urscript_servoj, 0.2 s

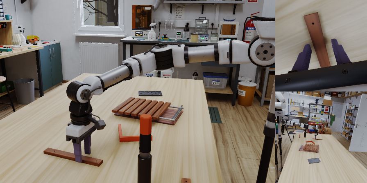R joints 13 83 -101 65 -92 78 -115, 835 212 27, 0 0 -100, 20 98 0, 46. Torso joints 657. Base. Camera 533 957 494, 15 -94 -29, -99 -16 1
servoj([0.2305, 1.4553, -1.7574, 1.1408, -1.5995, 1.3550, -2.0121])
rq_move(149)
set_torso([0.657])
set_base([0.000, 0.000, 0.0000])

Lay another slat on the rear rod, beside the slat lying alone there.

servoj([0.2346, 1.4490, -1.7623, 1.1427, -1.6037, 1.3482, -2.0128])
